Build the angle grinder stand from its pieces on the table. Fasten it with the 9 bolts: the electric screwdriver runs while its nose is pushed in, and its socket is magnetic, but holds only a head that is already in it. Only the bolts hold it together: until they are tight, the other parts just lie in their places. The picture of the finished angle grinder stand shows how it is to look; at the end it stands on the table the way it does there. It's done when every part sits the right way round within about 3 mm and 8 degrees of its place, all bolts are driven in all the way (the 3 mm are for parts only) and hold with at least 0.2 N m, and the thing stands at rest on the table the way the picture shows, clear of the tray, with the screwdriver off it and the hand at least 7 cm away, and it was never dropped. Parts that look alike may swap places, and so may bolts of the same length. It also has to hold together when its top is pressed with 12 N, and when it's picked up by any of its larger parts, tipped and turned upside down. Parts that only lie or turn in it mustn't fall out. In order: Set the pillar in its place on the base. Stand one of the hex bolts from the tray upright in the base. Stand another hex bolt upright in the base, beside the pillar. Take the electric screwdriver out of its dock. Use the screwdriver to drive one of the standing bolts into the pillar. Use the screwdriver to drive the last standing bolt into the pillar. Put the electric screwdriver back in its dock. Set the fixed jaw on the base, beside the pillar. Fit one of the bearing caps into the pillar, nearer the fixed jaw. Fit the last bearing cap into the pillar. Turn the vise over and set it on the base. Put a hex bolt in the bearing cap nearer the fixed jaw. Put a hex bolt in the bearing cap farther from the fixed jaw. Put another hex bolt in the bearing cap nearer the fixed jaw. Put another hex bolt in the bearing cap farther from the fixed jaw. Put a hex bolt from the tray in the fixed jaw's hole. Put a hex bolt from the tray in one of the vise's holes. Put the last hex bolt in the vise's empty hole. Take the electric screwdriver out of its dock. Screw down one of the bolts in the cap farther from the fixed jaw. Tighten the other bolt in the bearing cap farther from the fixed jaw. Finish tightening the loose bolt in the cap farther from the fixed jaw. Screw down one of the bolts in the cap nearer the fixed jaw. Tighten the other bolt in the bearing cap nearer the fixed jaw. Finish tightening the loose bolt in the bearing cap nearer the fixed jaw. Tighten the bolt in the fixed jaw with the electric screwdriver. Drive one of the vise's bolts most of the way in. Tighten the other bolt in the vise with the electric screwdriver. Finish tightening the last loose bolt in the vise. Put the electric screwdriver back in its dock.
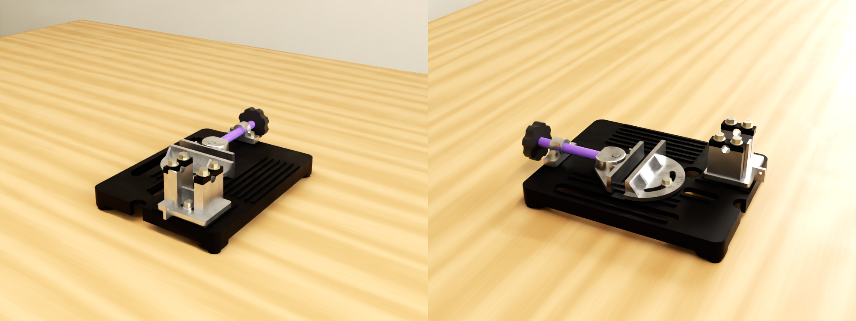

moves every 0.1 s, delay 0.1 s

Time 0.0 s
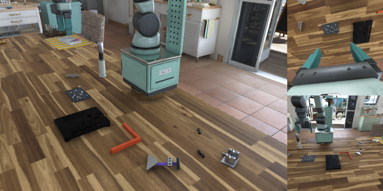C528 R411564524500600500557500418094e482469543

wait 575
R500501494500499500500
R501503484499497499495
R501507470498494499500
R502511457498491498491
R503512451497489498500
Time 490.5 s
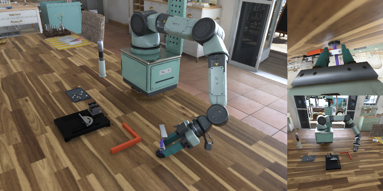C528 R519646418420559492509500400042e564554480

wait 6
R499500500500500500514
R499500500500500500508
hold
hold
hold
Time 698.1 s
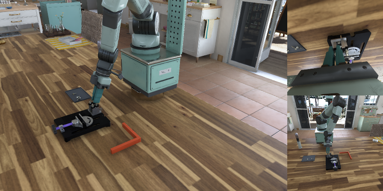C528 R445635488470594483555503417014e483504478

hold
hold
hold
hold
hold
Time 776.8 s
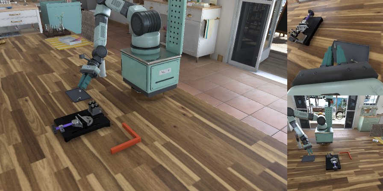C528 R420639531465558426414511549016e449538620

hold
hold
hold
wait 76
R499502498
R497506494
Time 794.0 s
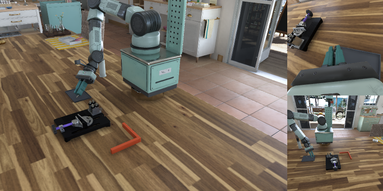C528 R415642521467559427413511548011e438542611

R502482493516486495500
R500493491520483494500
R498500491521482495500
R496503491522481495500
R493505491522482496500
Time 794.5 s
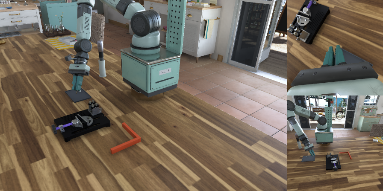C528 R415636517494584446403508523011e432518590

R490504490522482498500
R488502486522482500500
R486499481522482501500
R484497475523483502500
R484494469522483503500
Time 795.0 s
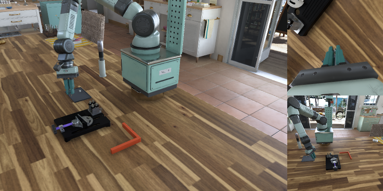C528 R409637510507598480400506496011e426513567

R486490461521483505500
R489487454519483506500
R495486451516485507500
R501488449514487506500e511507443
R505491450512489506500
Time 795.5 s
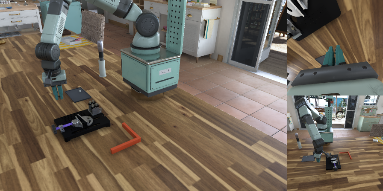C528 R404630485498598517405504468011e427514526

R509495452510490506500
R513497452508490506500e516513453
R518499450507490506500
R522502452506491506500
R524505455506491505500e521519459
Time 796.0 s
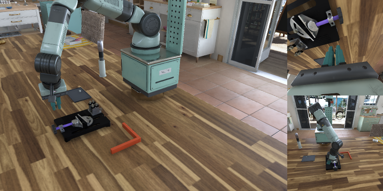C528 R411629459484594531412501452011e436521501

R524507460505492504500
R521511467504494504500
R514516478502496503500
R508520487
R503519494
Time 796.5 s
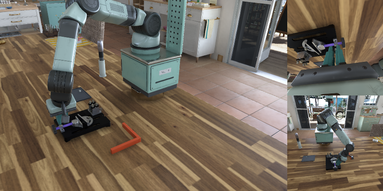C528 R420635445476591535417500444011e443529488

R500515498
hold
R500502500
hold
hold
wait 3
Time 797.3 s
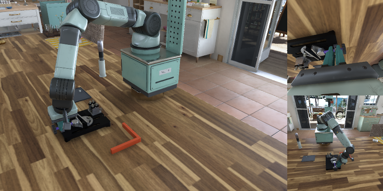C528 R420640444476591534417499444011e444534485

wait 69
R499502500
R499504500e497505501
R499504500
R499502500
R499502500
hold
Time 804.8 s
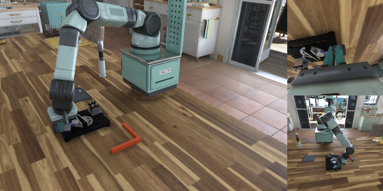C528 R419641444476591534417499444011e443535485

hold
R500501499
hold
R500502500
R499502501
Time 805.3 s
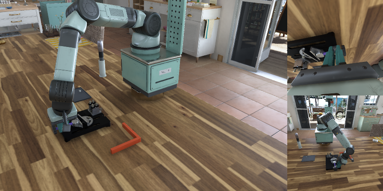C528 R419642443476591534417499444011e443536485

hold
R500502501
hold
R500502500
R500502499
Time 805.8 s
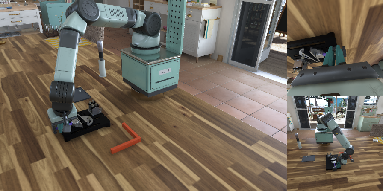C528 R419643444476591534417499444011e443537485

R500503499
R500503500
R500503500
R500503500
hold
